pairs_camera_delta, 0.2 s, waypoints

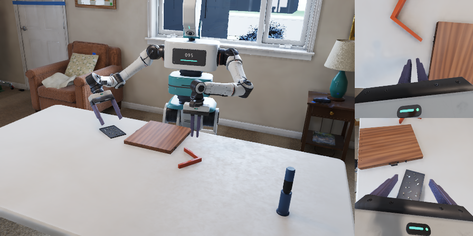R -370 10 1789, 44 89 -11, -70 27 -66, 109. L 91 85 1665, -4 93 38, -98 -11 16, 16. Base. Camera 767, 3 -93 -37

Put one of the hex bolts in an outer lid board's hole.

R: position x=-5 y=-10 z=-9 rotation rx=-5.4 ry=-6.4 rz=-10.9 grip=-29 | L: position x=+0 y=+0 z=+0 | base forward=+0 left=+0 turn_left=+0.0
